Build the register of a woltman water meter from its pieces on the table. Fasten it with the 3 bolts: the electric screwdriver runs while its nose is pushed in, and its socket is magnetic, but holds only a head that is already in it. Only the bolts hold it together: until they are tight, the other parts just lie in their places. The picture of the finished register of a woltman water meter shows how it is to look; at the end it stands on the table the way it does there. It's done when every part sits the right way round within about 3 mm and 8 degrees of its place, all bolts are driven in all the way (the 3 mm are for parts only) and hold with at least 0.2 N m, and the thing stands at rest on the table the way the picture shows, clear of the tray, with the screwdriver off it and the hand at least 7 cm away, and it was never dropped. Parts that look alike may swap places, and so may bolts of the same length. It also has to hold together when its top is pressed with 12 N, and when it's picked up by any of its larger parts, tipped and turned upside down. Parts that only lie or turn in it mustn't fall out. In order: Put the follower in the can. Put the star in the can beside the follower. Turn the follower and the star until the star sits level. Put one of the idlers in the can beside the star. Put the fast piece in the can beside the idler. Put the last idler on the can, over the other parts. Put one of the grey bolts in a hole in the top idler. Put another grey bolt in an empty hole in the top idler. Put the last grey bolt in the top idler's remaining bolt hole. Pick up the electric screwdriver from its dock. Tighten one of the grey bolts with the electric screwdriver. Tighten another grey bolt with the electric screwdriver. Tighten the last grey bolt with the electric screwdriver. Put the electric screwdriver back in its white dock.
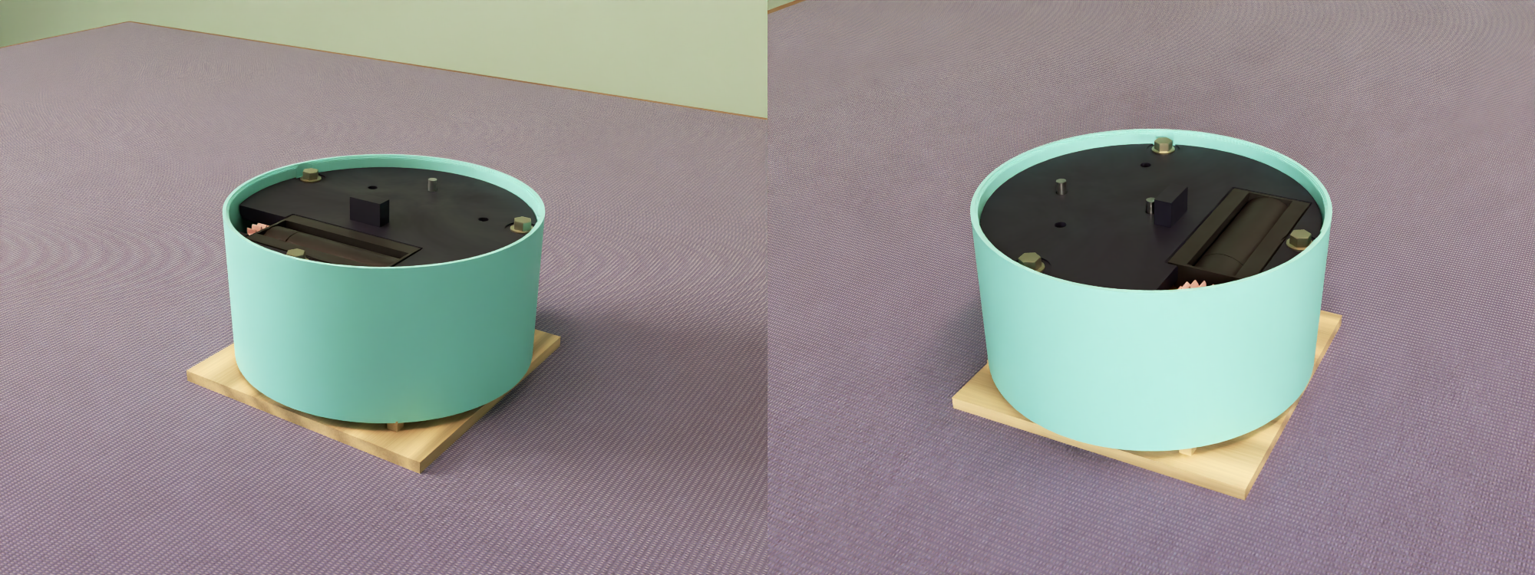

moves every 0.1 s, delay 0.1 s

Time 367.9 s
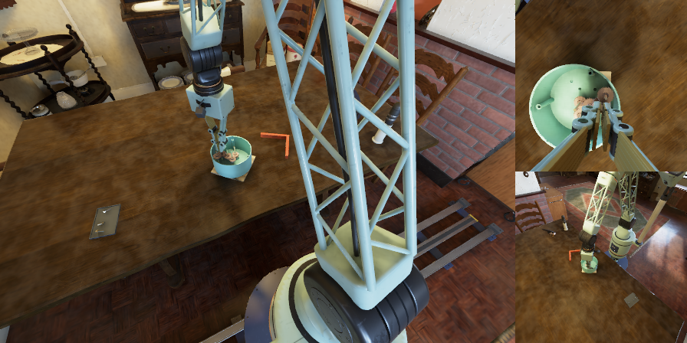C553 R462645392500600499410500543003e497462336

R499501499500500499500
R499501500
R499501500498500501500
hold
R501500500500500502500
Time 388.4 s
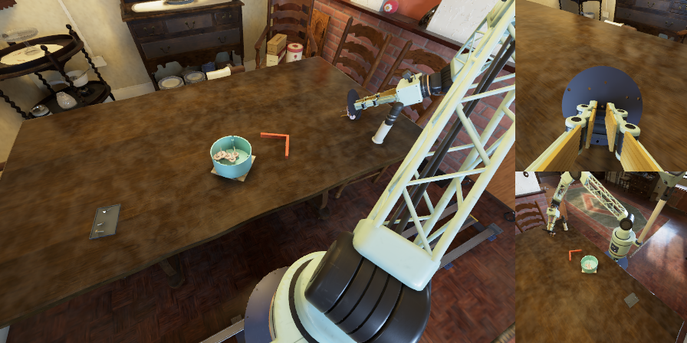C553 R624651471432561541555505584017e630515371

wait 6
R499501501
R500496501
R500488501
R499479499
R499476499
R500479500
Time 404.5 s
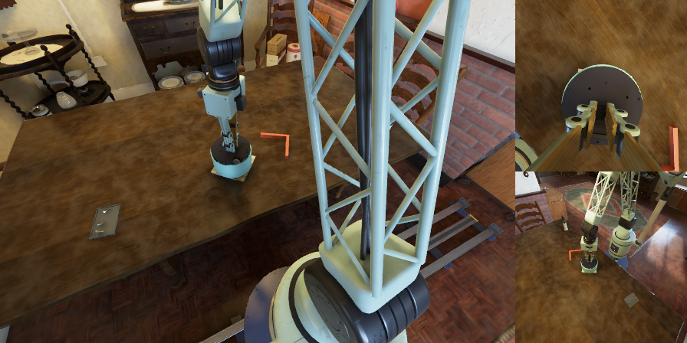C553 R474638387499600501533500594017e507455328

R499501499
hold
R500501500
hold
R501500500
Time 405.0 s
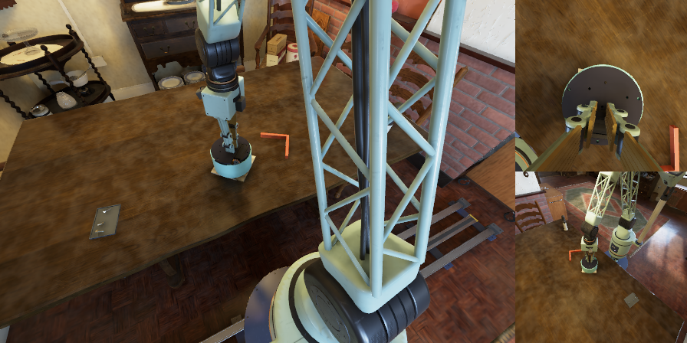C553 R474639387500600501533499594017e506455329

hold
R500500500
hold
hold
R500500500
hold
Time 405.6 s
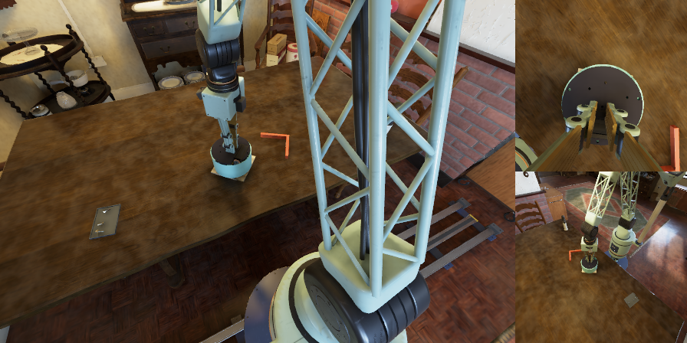C553 R474639387500600501533499594017e506456329

hold
hold
R501500500
hold
hold
hold
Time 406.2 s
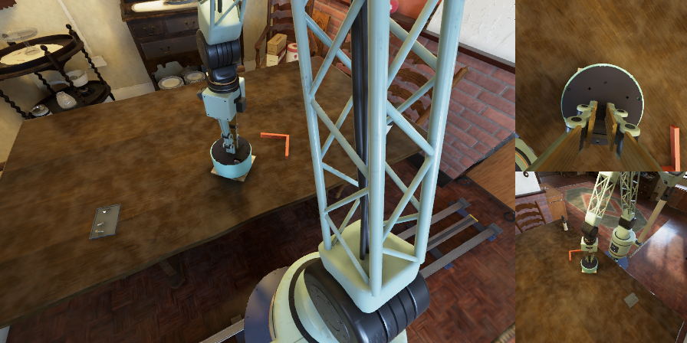C553 R474640387500600501533500594017e506456329

R499500500
hold
hold
hold
hold
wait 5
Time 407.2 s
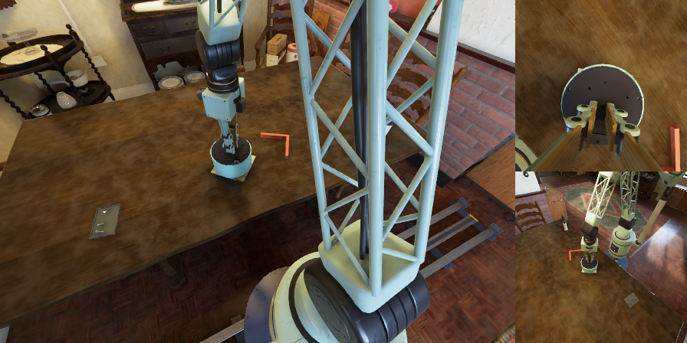C553 R474640387500600501533499594017e506456329

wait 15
R501501500500500501500
R501503500501500502500
R500503501
R500502500
R500501500499500500500
hold
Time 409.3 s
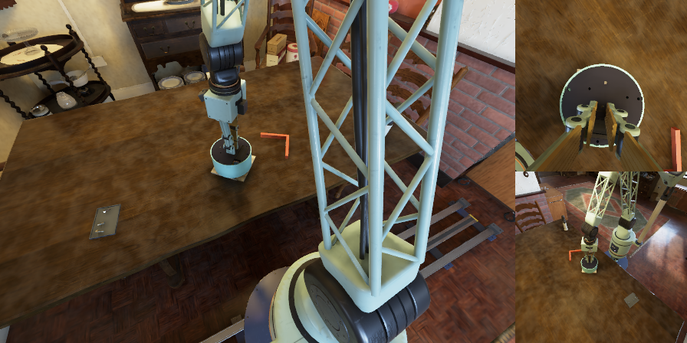C553 R474641387498600502533499594017e506456330

R499500500499500499500
R499501500500500499500
R499500500501500499500
R499500500502500500500
R500500500502500501500
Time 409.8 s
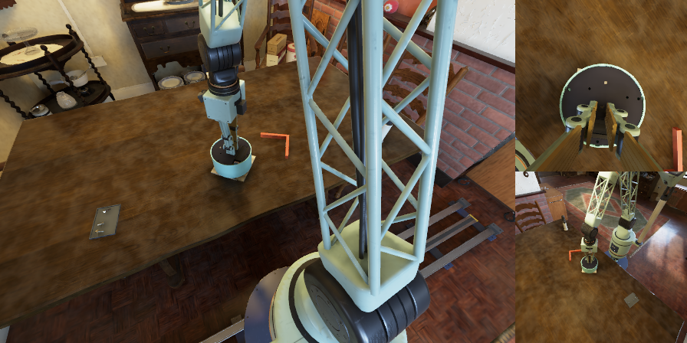C553 R474642387499600501533500594017e505457330

R501500500
R501500500499500502500
R500500500498500501500
hold
R500500501499500499500
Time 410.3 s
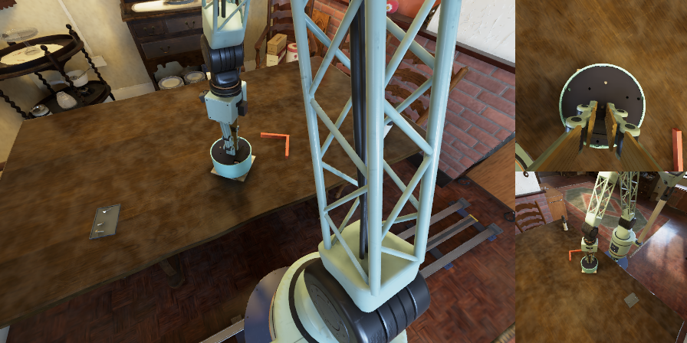C553 R474642387497600501533500594017e506456330

hold
R500501500500500499500
R500500499
R500501499501500500500
R500501500
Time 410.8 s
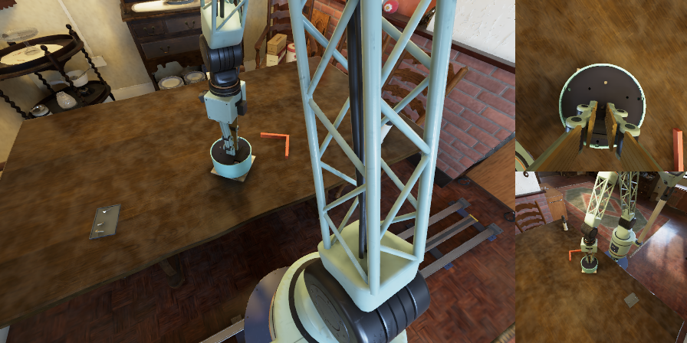C553 R474642387498600501533500594017e505457331

R500501500
R500501500
hold
R500502500
hold
R500499500
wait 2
R500500500
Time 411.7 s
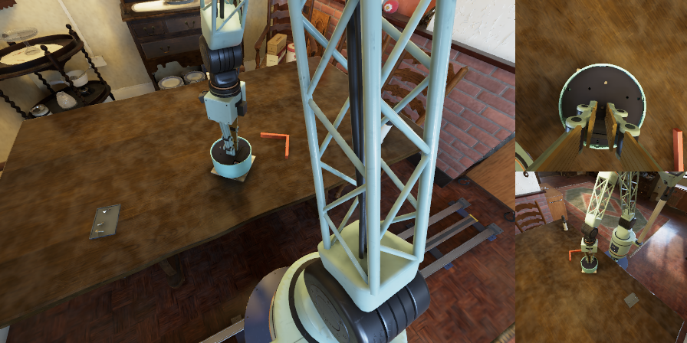C553 R474643387498600501533500594017e505457331

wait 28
R500500500500500500514
R500500500500500500513
hold
hold
hold
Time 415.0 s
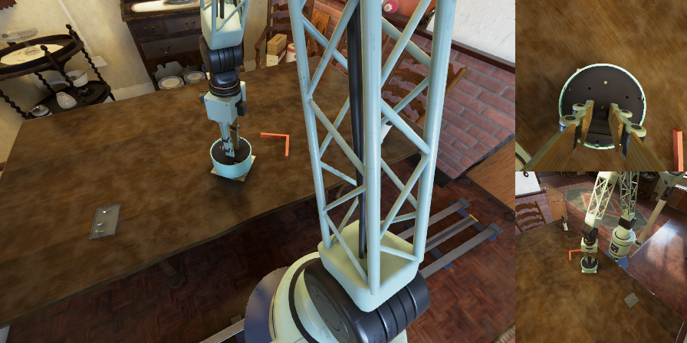C553 R474643387498600501533500594030e505457331

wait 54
R500499500
R500496500
R500490500
R500484500500499500500
R497481498500496500530
R493479496499492499500
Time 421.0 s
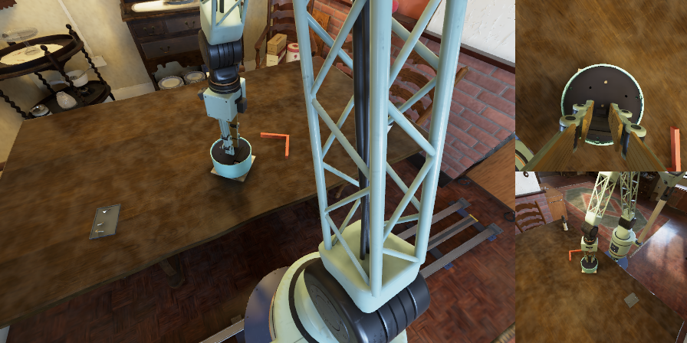C553 R474639387498600501533499594031e507455328

R488480493498487497500
R483484490498481496500
R478488487497476496500
R475493486496473496500
R472497485496470495500
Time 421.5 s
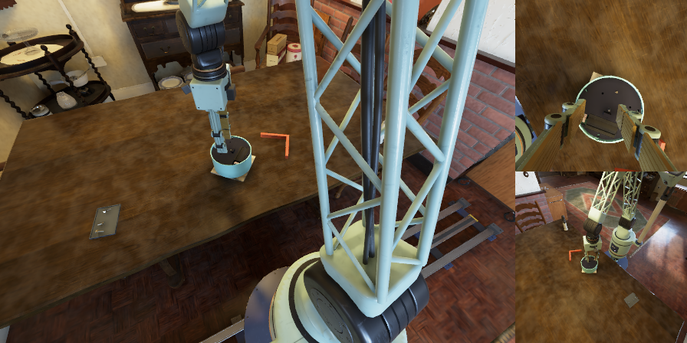C553 R468630383502600500510500600061e505452320

R471498484496469495500
R471498483495469495500
R472498484495470495500
R473499484495470494500
R474498484494470494500
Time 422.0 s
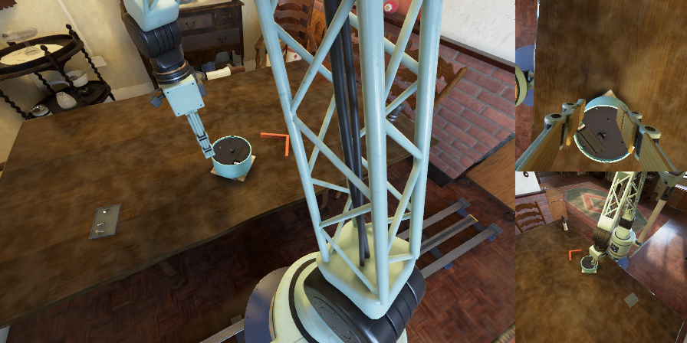C553 R454627375513599497455509589061e493455318

R474499486494470494500
R474500485494470494500
R473500484494470493500
R473501484494471493500
R473504484493471492500
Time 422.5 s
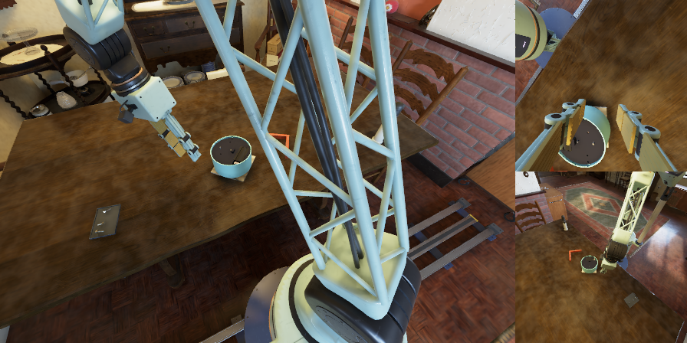C553 R438626366528596500414526544061e478460314

R473504484493471492500
R472504484493471491500
R472503484493471491500
R471503484493471490500
R471503484493472490500
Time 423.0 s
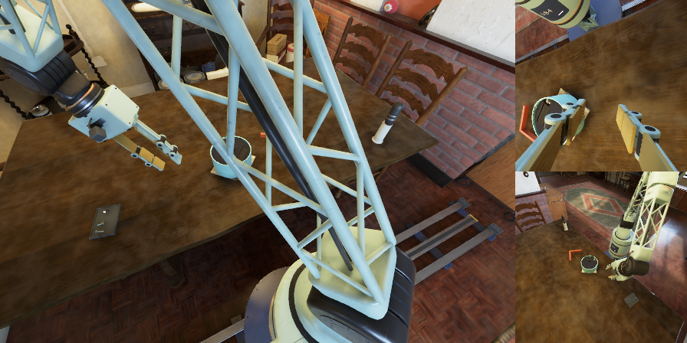C553 R424628357542590507410543490061e461467309

R470504484493472489500
R469504483493472488500
R468505482492472487500
R469506483492473487500
R469507482493473486500
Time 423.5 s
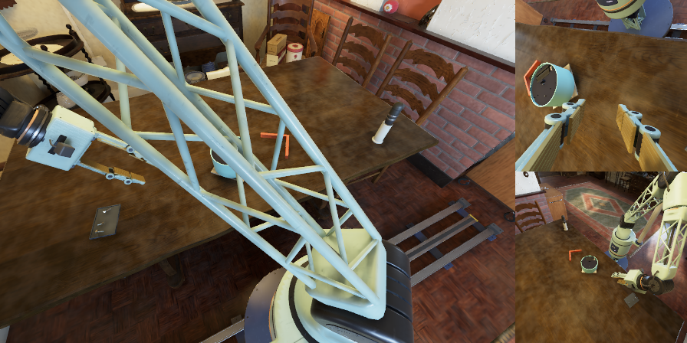C553 R410629349553583519435553446061e442478301

R469507481493474485500
R467508481493474484500
R466509482493474483500
R465509481493475482500
R465510480493476482500
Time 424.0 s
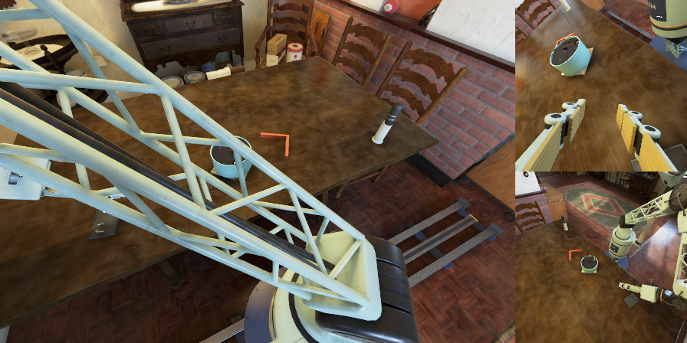C553 R391633338561570537492553415061e422493288

R464511479493476481500
R463511479493476480500
R461513480493477478500
R461513480494478477500
R462516480495480478500
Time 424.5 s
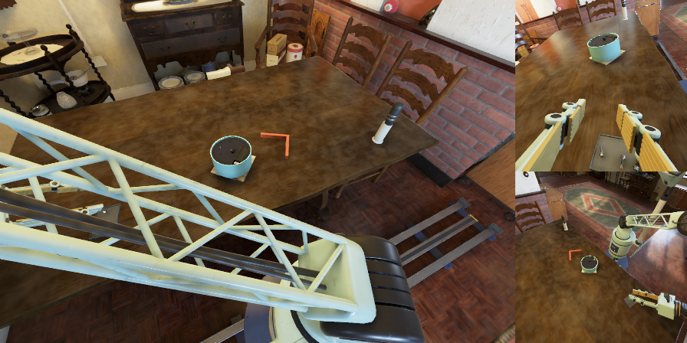C553 R371637327564554555545532416061e404514273

R467518481496482480500
R475520487497485483500
R485521494498489487500
R493519501499493491500
R499516506500496495500
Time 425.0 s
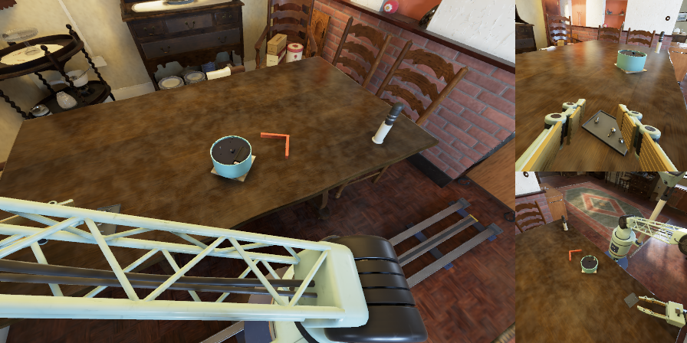C553 R356645319563538568572505431061e392538261

R503512507500497498500
R504508507
R503504504
R501502502
hold
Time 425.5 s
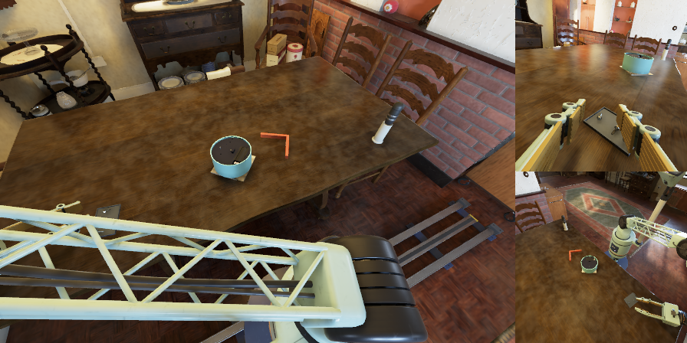C553 R356652322562534571576499435061e390543262

R500500500
hold
hold
hold
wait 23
R501501501500501500460
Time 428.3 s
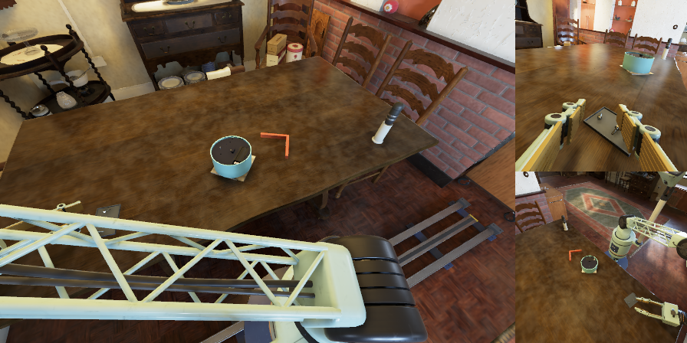C553 R356652322561535571576499435061e390542262

R502504503500504500460
R504507507500508500462
R506511512500511500500
R508513514500510500500
R509512511500507500500
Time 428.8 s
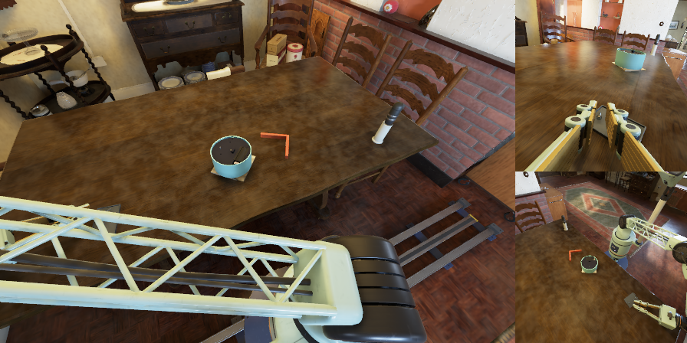C553 R358656325569535563568499426019e388547267

R508509507500503500500
R506506505
R503504502
R501502501
hold
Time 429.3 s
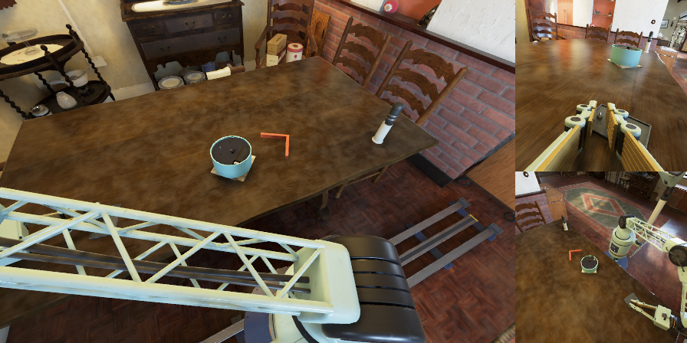C553 R361660328572535560564499423019e387551272

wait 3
R501500500
R501501501
R502502501
R502503501
R502502501
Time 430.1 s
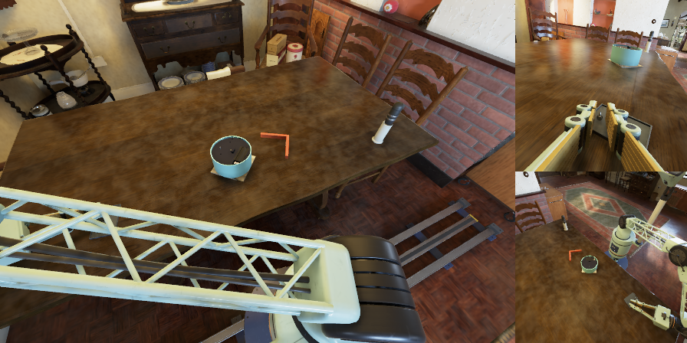C553 R361660329572535560564499424019e387550272

R502502502
R502501502
R501501501
hold
hold
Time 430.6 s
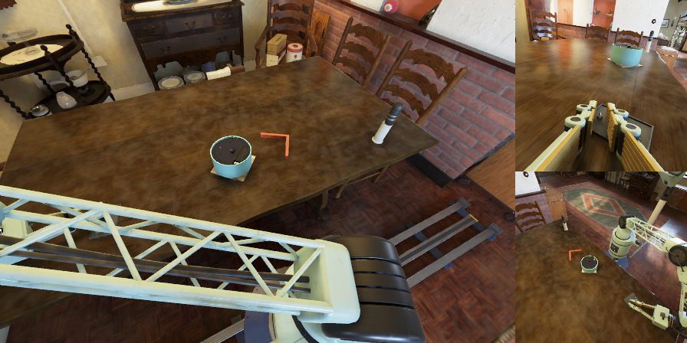C553 R362661330572535560564499424019e387551272

hold
hold
R500500500500500500490
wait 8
R501500499
R501500497
